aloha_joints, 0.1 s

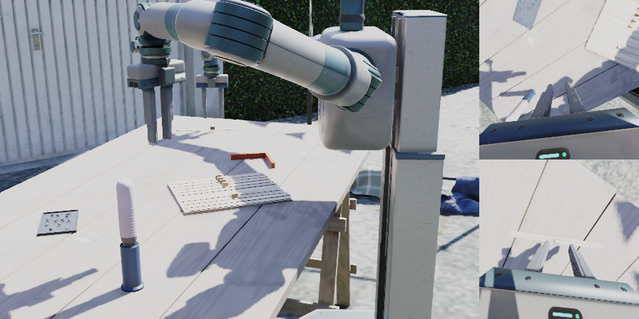R joints 83 71 -90 44 93 -84 -122, 528 -814 63, 0 0 -100, -100 -9 0, 50. L joints 125 55 -111 117 -69 89 19, 506 303 269, 0 0 -100, -62 -78 0, 32. Torso joints 623. Base. Camera 212 1625 618, 8 -95 -29, -100 -8 -2
[2.185, 0.965, -1.941, 2.043, -1.207, 1.546, 0.340, 0.25, 1.455, 1.237, -1.579, 0.772, 1.631, -1.458, -2.127, 0.39, 0.623, 0.000, 0.000, 0.000]

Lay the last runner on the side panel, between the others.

[2.185, 0.965, -1.941, 2.043, -1.207, 1.546, 0.340, 0.25, 1.429, 1.225, -1.577, 0.749, 1.642, -1.438, -2.140, 0.39, 0.623, 0.000, 0.000, 0.000]
